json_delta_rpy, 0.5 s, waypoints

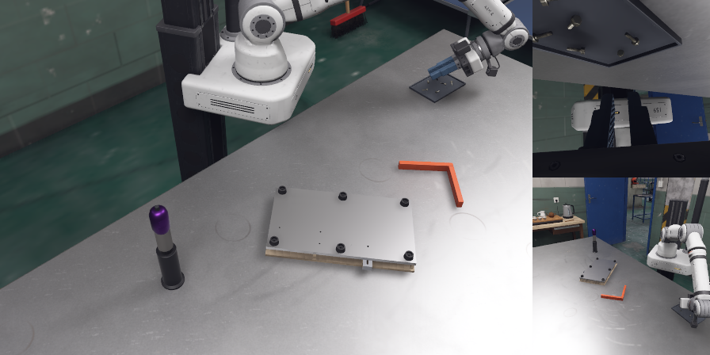R 517 199 822, -79 -30 -54, 36 -93 0, 13. Base. Camera 449 -1152 1651, -22 67 -71, 95 31 0

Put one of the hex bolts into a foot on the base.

{"arm": {"position": {"x": -1.8, "y": -4.0, "z": -45.2}, "rotation": {"roll": -0.5, "pitch": 1.2, "yaw": -2.3}}}
